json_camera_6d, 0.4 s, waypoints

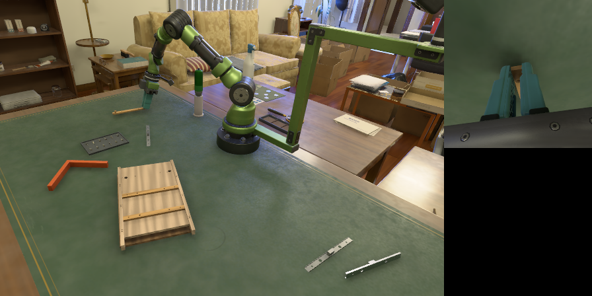R -352 -197 1300, -31 87 38, 47 49 -73, 12. Camera 1331, 5 -85 -53
{"arm": {"position": [-0.352, -0.197, 1.300], "rotation": [0.826, 0.046, 0.562, 0.471, 0.490, -0.733], "gripper": 0.012}}

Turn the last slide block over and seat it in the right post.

{"arm": {"position": [-0.325, -0.255, 1.271], "rotation": [0.907, -0.290, 0.306, 0.416, 0.502, -0.758], "gripper": 0.010}}
